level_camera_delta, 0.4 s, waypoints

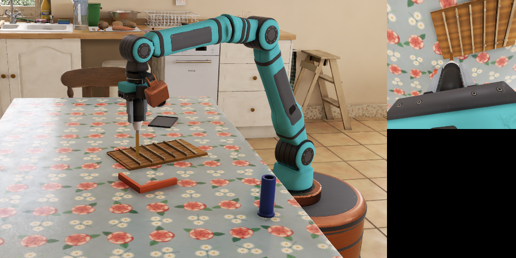R -167 469 1601, 1 100 0, 83 -1 56, 36. Base. Camera 1395, 1 30 95, 100 -3 0

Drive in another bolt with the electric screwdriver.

R498503503500500500490 B500500500
